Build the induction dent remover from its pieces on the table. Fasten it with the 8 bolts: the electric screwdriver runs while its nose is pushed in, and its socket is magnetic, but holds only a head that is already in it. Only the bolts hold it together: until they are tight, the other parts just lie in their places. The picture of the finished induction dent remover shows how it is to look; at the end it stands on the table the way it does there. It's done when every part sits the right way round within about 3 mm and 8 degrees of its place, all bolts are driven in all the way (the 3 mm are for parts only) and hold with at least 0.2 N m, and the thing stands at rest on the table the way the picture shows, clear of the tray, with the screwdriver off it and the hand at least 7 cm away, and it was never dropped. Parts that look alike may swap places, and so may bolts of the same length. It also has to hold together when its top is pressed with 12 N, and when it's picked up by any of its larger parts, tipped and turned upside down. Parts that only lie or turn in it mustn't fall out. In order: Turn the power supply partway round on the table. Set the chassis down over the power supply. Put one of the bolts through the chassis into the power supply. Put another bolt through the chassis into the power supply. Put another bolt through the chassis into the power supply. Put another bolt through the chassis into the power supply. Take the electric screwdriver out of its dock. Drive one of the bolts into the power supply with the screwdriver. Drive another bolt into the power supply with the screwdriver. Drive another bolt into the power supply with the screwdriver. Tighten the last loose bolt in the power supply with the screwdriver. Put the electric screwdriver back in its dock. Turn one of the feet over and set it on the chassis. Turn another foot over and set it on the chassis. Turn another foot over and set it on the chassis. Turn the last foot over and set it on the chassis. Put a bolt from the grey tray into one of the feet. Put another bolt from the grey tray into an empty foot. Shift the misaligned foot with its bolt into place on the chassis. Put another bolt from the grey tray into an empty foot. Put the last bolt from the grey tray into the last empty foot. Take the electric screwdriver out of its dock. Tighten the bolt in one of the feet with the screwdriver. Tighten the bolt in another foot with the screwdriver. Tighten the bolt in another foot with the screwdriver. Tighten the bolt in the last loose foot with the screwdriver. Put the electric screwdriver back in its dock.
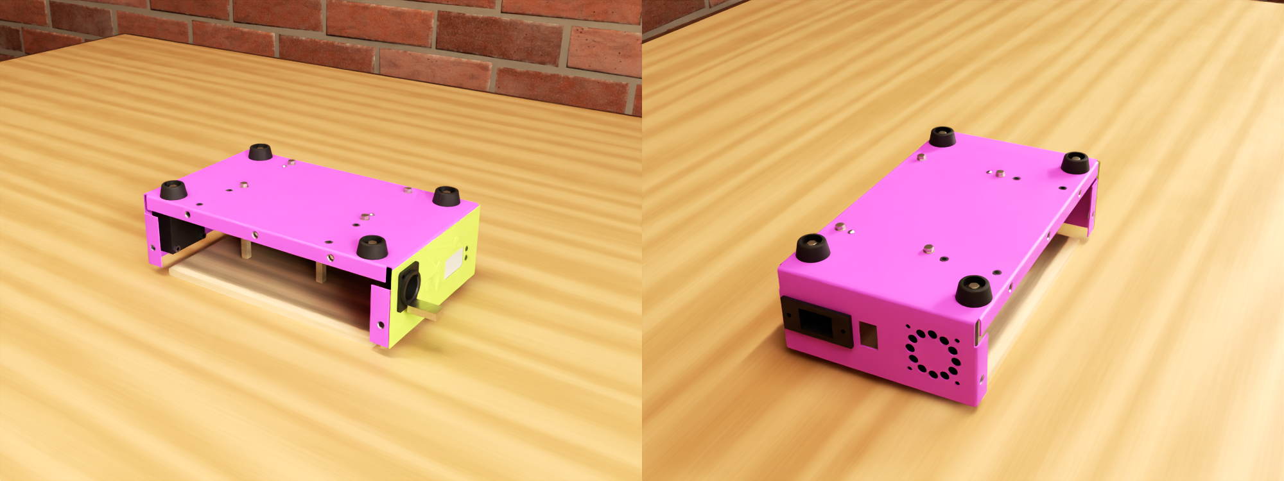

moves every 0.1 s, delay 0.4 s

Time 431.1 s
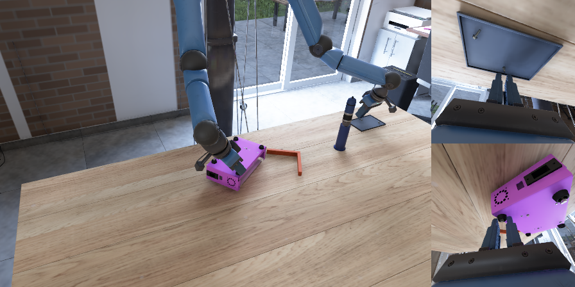C534 R527674469548582530446500584018e486603527 L674688590480591537413501450010e617610602

R500494500
R500492501
R500495501
hold
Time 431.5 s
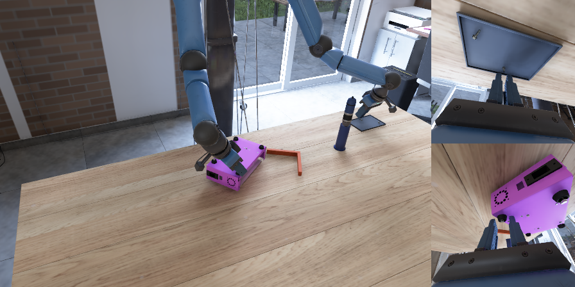C534 R527674469548582530446500584028e486603527 L674688589480591537413501450010e617610602

hold
hold
hold
hold
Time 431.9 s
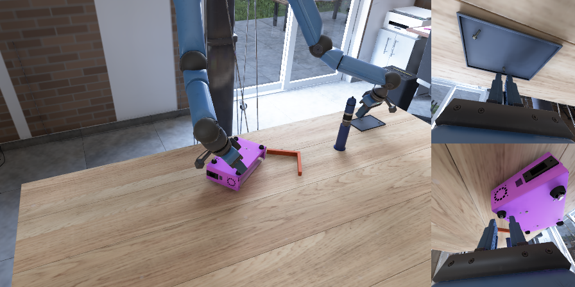C534 R527672469548582530446500584028e486604528 L674688589480591537413501450010e617610602

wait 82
R500499500
R500498500
R500497500
R500495500499499501500
R498495499498499504500
R495496498495498509500
R491496497491496514503
